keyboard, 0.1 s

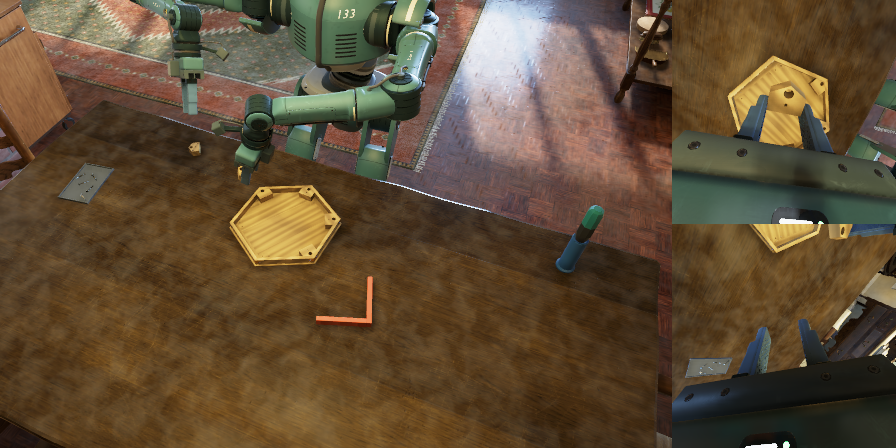R -357 802 1042, -3 84 -54, 49 -46 -74, 37. L -208 893 912, -23 97 12, 32 -4 95, 39. Base. Camera 1111, 0 77 64, 100 0 0

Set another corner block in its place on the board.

R> a10 f10 w5 i1 e2 j1 L> a5 f20 k1 q3 l2 x39
